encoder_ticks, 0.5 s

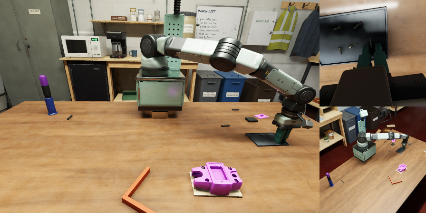R joints -43 88 51 48 -60 64 -102, 319 529 775, -1 0 -100, -9 100 0, 11. Camera 877 -56 1187, -91 6 -41, 5 100 3
1564,3054,2628,2592,1360,2771,883,11

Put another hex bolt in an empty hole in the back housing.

1574,3042,2626,2618,1360,2763,904,0
